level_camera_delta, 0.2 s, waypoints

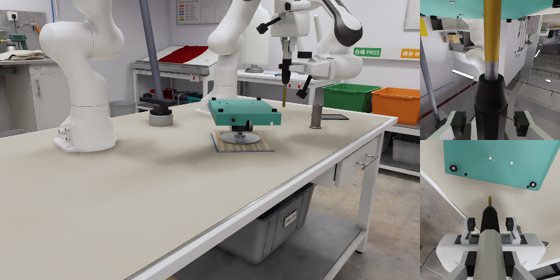R 261 20 1194, 9 100 2, -27 0 96, 28. L 261 85 1195, -96 -1 -28, 28 0 -96, 55. Camera 345, 0 28 96, 100 -2 0

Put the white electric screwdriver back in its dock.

R500499500500500500472 L498500499500500500500
